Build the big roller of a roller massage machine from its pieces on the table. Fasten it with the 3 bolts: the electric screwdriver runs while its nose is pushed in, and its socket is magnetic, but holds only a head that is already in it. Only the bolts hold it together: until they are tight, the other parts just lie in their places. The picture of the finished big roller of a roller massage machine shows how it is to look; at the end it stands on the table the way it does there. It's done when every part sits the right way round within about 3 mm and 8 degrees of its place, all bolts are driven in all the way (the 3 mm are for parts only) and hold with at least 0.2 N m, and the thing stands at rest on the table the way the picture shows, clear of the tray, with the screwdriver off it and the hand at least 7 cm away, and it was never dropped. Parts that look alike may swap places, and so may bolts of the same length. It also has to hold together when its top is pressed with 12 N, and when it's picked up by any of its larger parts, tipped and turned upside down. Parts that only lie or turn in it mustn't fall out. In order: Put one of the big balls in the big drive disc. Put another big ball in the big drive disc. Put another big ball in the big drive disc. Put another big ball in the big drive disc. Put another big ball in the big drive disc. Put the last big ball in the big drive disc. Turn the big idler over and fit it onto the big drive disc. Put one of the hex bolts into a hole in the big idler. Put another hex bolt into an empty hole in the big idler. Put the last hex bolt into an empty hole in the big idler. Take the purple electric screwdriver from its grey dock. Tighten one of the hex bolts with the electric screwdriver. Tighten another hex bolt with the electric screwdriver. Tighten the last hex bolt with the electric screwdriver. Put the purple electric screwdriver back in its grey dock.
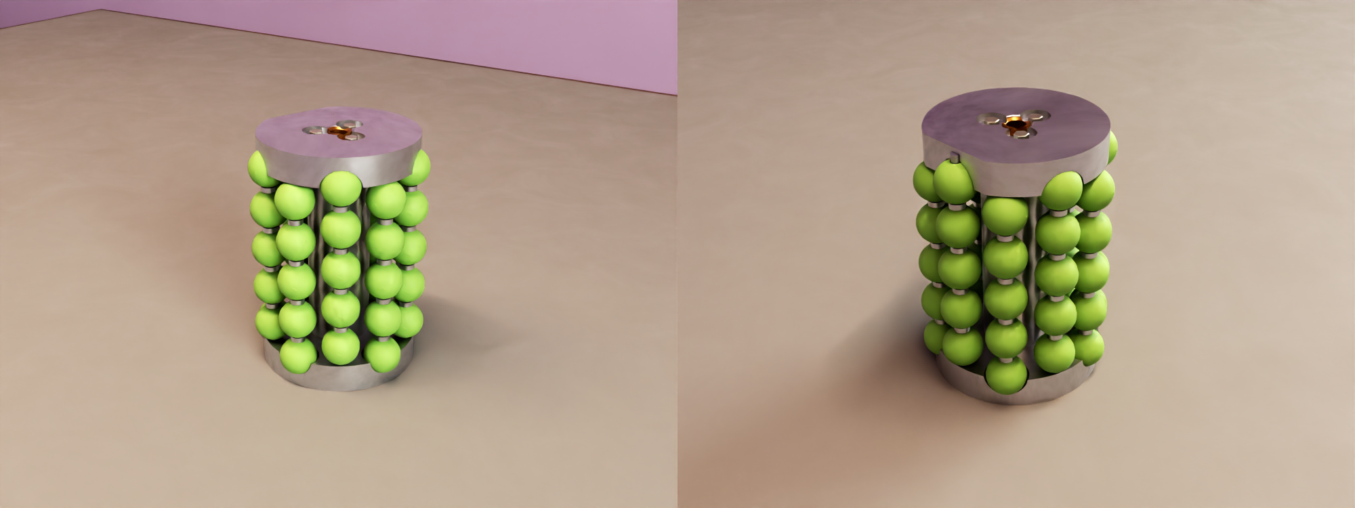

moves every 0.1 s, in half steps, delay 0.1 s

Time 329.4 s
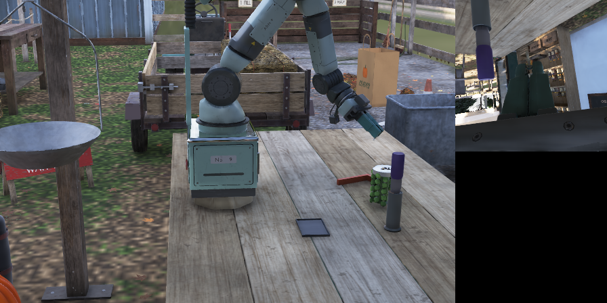C517 R611621680559557443568503573006e549513695

R538560542463532472500
R523566528465526476500
R508564517471518482500
R501554510479512489500
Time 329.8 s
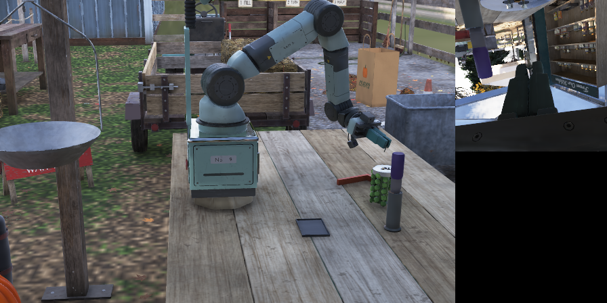C517 R619633689550527417585504552006e570541715

R500542504489506495500
R502526501497502498500
hold
R500504500
